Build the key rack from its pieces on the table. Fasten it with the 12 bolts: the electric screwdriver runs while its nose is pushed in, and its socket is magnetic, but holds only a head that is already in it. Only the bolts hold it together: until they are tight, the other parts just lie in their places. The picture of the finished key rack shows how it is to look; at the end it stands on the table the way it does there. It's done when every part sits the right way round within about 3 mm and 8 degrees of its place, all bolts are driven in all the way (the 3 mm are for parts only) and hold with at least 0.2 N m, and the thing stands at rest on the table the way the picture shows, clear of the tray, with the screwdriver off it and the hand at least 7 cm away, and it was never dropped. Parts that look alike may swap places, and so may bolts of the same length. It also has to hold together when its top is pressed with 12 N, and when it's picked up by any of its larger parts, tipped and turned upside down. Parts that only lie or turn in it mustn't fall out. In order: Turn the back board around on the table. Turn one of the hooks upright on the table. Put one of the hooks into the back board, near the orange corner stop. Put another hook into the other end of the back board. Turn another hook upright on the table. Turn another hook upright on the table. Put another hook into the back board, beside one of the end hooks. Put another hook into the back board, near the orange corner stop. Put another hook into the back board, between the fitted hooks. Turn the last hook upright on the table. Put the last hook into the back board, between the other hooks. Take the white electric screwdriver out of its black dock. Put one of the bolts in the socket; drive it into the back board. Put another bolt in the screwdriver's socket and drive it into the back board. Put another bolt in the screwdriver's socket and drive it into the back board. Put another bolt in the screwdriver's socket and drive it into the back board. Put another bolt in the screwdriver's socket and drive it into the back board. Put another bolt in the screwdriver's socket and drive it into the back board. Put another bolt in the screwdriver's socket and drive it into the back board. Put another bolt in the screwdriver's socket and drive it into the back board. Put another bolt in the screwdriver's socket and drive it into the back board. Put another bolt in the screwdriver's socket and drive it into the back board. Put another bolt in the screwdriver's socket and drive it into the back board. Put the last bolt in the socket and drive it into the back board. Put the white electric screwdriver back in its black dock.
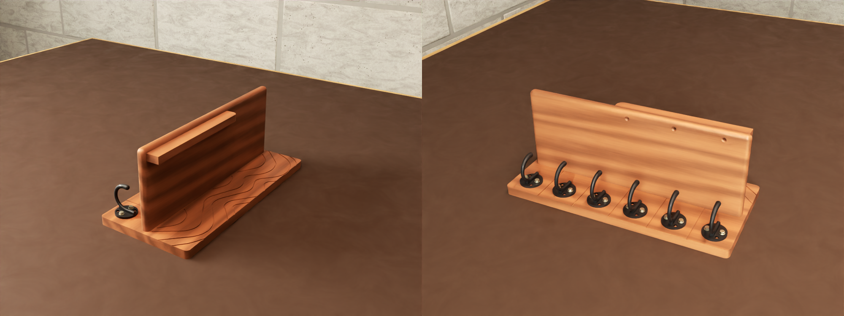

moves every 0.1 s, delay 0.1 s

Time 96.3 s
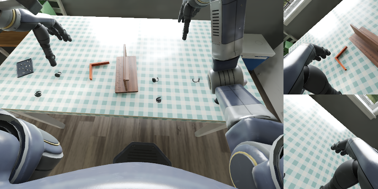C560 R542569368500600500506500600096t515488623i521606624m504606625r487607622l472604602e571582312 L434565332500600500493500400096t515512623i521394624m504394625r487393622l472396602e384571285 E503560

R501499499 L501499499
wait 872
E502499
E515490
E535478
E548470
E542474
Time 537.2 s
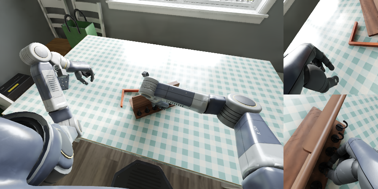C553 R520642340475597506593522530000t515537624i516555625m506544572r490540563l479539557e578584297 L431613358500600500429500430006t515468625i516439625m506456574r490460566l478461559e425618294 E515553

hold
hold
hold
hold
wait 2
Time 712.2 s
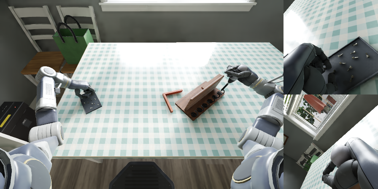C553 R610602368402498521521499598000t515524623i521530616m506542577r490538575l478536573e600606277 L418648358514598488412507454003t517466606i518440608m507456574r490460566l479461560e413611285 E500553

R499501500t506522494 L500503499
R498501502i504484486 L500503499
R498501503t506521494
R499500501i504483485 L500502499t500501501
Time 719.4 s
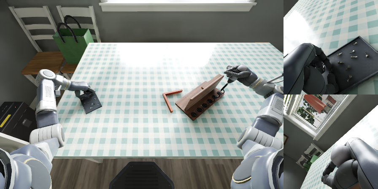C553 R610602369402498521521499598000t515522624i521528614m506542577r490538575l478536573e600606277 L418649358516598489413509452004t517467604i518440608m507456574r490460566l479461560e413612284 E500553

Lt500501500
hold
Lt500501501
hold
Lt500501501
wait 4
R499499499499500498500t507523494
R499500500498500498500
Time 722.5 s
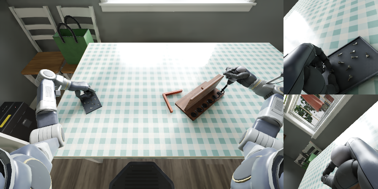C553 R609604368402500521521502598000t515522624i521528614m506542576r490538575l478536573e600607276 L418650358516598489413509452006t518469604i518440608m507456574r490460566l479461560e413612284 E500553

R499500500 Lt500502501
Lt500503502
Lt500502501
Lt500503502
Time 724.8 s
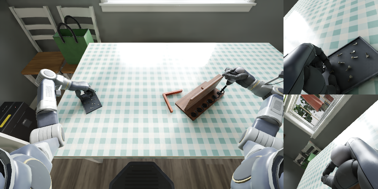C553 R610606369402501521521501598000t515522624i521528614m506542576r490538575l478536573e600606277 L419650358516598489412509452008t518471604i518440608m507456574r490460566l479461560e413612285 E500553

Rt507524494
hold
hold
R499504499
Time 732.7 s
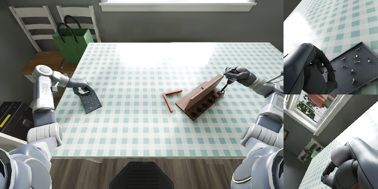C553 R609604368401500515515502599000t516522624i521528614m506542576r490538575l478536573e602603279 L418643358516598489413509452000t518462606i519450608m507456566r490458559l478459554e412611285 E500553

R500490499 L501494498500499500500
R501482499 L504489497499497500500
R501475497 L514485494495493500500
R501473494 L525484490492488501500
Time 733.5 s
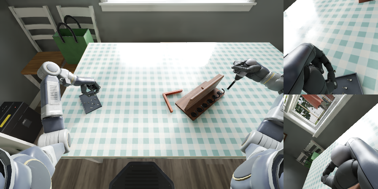C553 R609589363402500520520508598000t516522624i521528614m506542576r490538575l478536573e601607274 L436634352521595475430497428000t518462606i519450608m507456566r490458559l478459554e418617281 E500553

R467483493489510503500 L541489484486479496500
R465485495489510503500 L543490484486479495500
R464488497489509504500 L544490484486478493500
R465489498490509504500 L543490485487478492500
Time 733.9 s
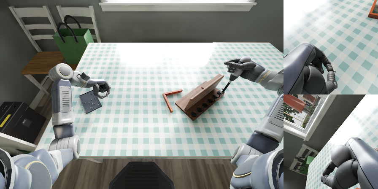C553 R595583362406500535533526591000t516522624i521528614m506542576r490538575l478536573e595617265 L455629345536587465456483412000t518462606i519450608m507456566r490458559l478459554e426623277 E500553

R466491499490509504500e489509492 L543491485488479492500
R466493500490509505500 L543492485489479491500
R466494501490509506500 L543491485490479490500t500497498
R467494501490509506500 L543490485490479489500
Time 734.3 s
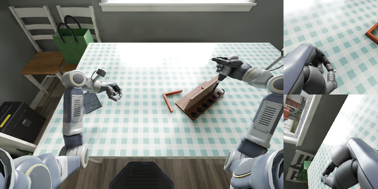C553 R580581362412499548543542580000t516522624i521528614m506542576r490538575l478536573e589621262 L475625339558575466482471406000t518462606i519450608m507456566r490458559l478459554e435627271 E500553

R468495501490509505500 L541490486491479488500
R467497500490509506500 L540491488492479488500t501497498
R467498500490509506500e494501505 L541491490493480488500
R467499499491509506500 L540490491495482488500
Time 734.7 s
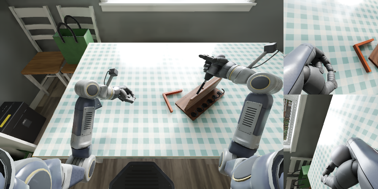C553 R566579364420498560548557566000t516522624i521527614m506542576r490538575l478536573e584623263 L494621334578559479506460409000t518462606i519450608m507456566r490458559l478459554e441631263 E500553

R466500499492509506500 L536488494497485490500
R465500499492508507500 L530487498498489493500
R466500499492508507500e495499513 L521488502
R465501501493507506500 L512490504499498499500
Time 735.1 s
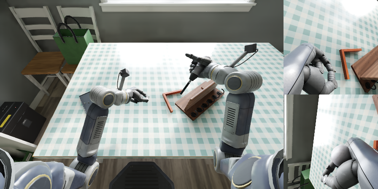C553 R552580364428498570549569553000t516522624i521527614m506542576r490538575l478536573e580624266 L510616333587548493518454413000t518462606i519450608m507456566r490458559l478459554e445632260 E500553

R463502504494507506500 L504494502e497498512
R463503506494506505500
R467505508496504504500
R473506508497502502500
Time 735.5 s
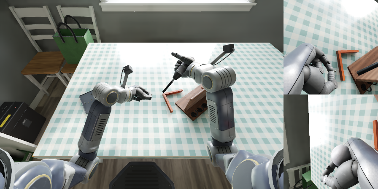C553 R537582367436498576548577542000t516522624i521527614m506542576r490538575l478536573e577623273 L512613334588548493519453414000t518462606i519450608m507456566r490458559l478459554e444631264 E500553

R480508501498501501500e495501503
R487508494
R494504494
L500499499
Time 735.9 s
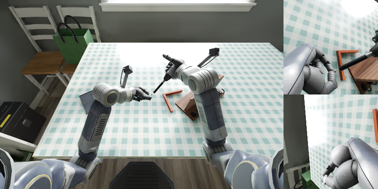C553 R530585367437498578547579540000t516522624i521527614m506542576r490538575l478536573e574624274 L512614334588548493519453414000t518462606i519450608m507456566r490458559l478459554e444631264 E500553

hold
hold
R500499499
hold
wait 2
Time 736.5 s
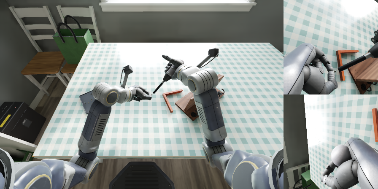C553 R530585367437498577547579540000t516522624i521528614m506542576r490538575l478536573e573624274 L512613334588548493519453414000t518462606i519450608m507456566r490458559l478459554e444631264 E500553

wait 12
Ri504483485
hold
Ri504483484
hold
hold
hold
hold
hold
hold
hold
hold
hold
Lt500496498
hold
hold
hold
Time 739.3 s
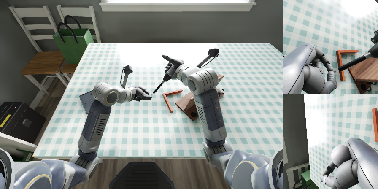C553 R530585367437498577547579540000t516522624i521527614m506542576r490538575l478536573e573624274 L512613334588548493519453414000t518462606i519450608m507456566r490458559l478459554e444631264 E500553

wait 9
R498501498498502499500
R496503498497503498500
R496502498
R498500499499500499500
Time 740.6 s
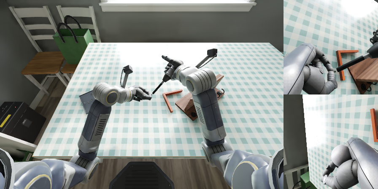C553 R529586367439500579549579538000t516522624i521527614m506542576r490538575l478536573e573624275 L512613334588548493519453414000t518462606i519450608m507456566r490458559l478459554e444631264 E500553

R499500499
hold
R499500499
Lt500497498
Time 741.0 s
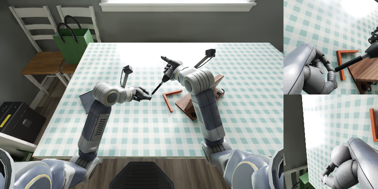C553 R529587367439501579549579537000t516522624i521527614m506542576r490538575l478536573e573624275 L512613334588548493519453414000t518462606i519450608m507456566r490458559l478459554e444631264 E500553

R499499499
hold
R500498498
R500499497
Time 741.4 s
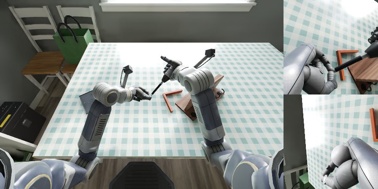C553 R528587367438501579549579537000t516522624i521527614m506542576r490538575l478536573e573624275 L512613334588548493519453414000t518462606i519450608m507456566r490458559l478459554e444631264 E500553

R500499498
hold
R499499500
R499500500
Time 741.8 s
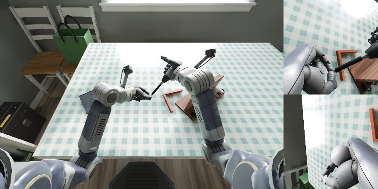C553 R528587367439501579549579537000t516522624i521527614m506542576r490538575l478536573e573624275 L512613334588548493519453414000t518462606i519450608m507456566r490458559l478459554e444631264 E500553

R499499499
R499499498
hold
R499500498
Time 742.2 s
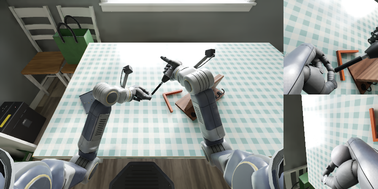C553 R528587367438501579549579537000t516522624i521527614m506542576r490538575l478536573e573624275 L512613334588548493519453414000t518462606i519449608m507456566r490458559l478459554e444631264 E500553

hold
R499500499
hold
hold
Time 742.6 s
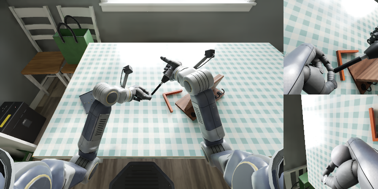C553 R528587367438501579549579537000t516522624i521527614m506542576r490538575l478536573e572624275 L512613334588548493519453414000t518462606i519449608m507456566r490458559l478459554e444631264 E500553

R501498499
R502497500
R502496500
R502496501
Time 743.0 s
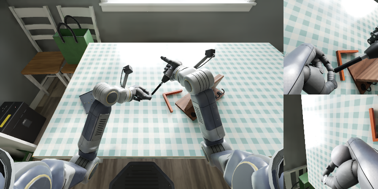C553 R528587367438501579549579537000t516522624i521527614m506542576r490538575l478536573e572624275 L512613334588548493519453414000t518462606i519449608m507456566r490458559l478459554e444631264 E500553

hold
hold
Lt500498500i501504498
hold
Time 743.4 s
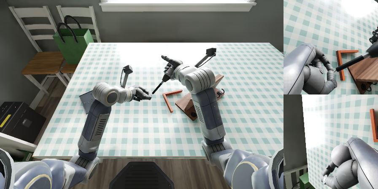C553 R529586367438501579549579537000t516522624i521527614m506542576r490538575l478536573e573623276 L512613334588548493519453414000t518461605i519450608m507456566r490458559l478459554e444631264 E500553

hold
Li500504497
hold
hold
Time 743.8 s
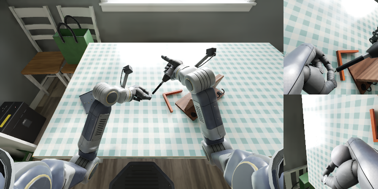C553 R529586367438501579549579537000t516522624i521527614m506542576r490538575l478536573e573623276 L512613334588548493519453414000t518461605i519450608m507456566r490458559l478459554e444631264 E500553

hold
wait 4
Ri504483485
hold
Ri504483484
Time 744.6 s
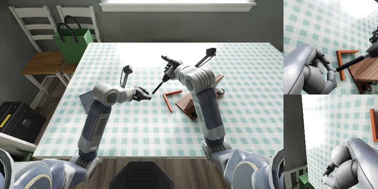C553 R529586367438501579549579537000t516522624i521528614m506542576r490538575l478536573e573623276 L512613334588548493519453414000t518461605i519450608m507456566r490458559l478459554e444631264 E500553

Ri504484485
Ri504483484
hold
hold
hold
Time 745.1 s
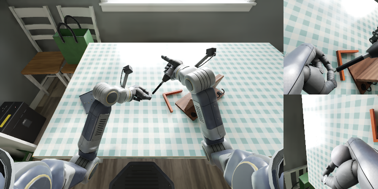C553 R529587367438501579549579537000t516522624i521527614m506542576r490538575l478536573e573623276 L512613334588548493519453414000t518461605i519450608m507456566r490458559l478459554e444631264 E500553

hold
hold
hold
hold
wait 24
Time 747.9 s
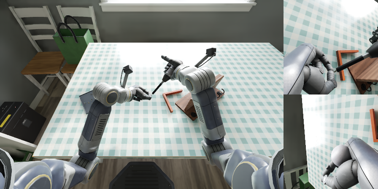C553 R529587367438501579549579537000t516522624i521527614m506542576r490538575l478536573e573623276 L512613334588548493519453414000t518461605i519450608m507456566r490458559l478459554e444631264 E500553

hold
hold
hold
hold
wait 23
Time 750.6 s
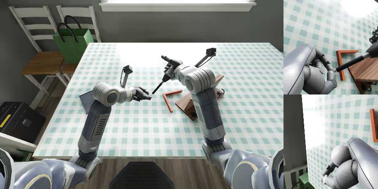C553 R529587367438501579549579537000t516522624i521527614m506542576r490538575l478536573e573623276 L512613334588548493519453414000t518461605i519450608m507456566r490458559l478459554e444631264 E500553

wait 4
Lt500499500i500501498m500500501r500500501l501500501
Lt500504502i499494500m500500505r500502503l500500502
Lt500508502i499488500r500502504l501502505
Lt500509502i499489500m500500503r500502504
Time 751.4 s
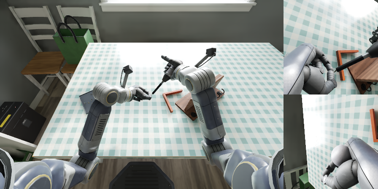C553 R529586367438501579549579537000t516522624i521527614m506542576r490538575l478536573e573623276 L512613334588548493519453414000t518461605i519448608m507456568r490459560l478459555e444631264 E500553

Lm499500502r500500502
Lt500502499m499500503r500500502l500500502
Lm500500503
L499500499r500499502
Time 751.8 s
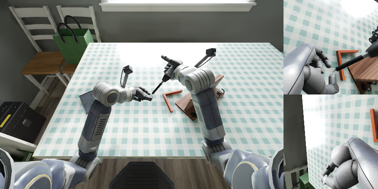C553 R529587367439501579549579537000t516522624i521527614m506542576r490538575l478536573e573624275 L512613334588548493519453414007t518469607i518438608m506456572r490460564l479461559e444631264 E500553

R503495501 L496504496
R508492504 L491508493
R516492499500499499500e510496502 L481510493501497503500
R524493491500498498500 L470512494502493507500t500498500i500502500
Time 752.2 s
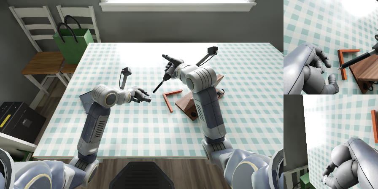C553 R530585368439501579549579537000t516522624i521527614m506542576r490538575l478536573e574623277 L510615333588548493519453414007t518469606i518437608m506456574r490460566l479461560e444631261 E500553

R530493487502496496500 L461513498502490510500r500500499l500500499
R533492488504493494500 L455512503501488513500t500497499i500503499m500500497r500500497l500500497
R533492491505491493500 L453511507500486515500t500497499l501500497
R533492494506490492500e514500485 L454511509500485515500i500502499m500500497r500500497l501500497
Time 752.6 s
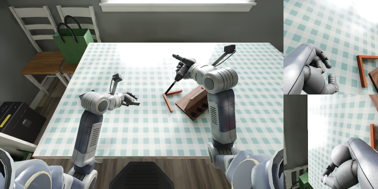C553 R543582365434501575551574544000t516522624i521527614m506542576r490538575l478536573e578624271 L494621333580560506537459416005t518467606i518439607m507456573r490460565l479461559e444633252 E500553

R532495496507489492500 L455511509499485515500m500500497r500500497l501499497
R532497496508488492500 L455510509498485515500t500499500i500501500m500500497r500500497
R531498496509488492500 L454510509498485515500t500501501i500499501m500500502r500499503l500500502
R531498497509488492500e512498491 L453510511497484516500m500499503r500500505
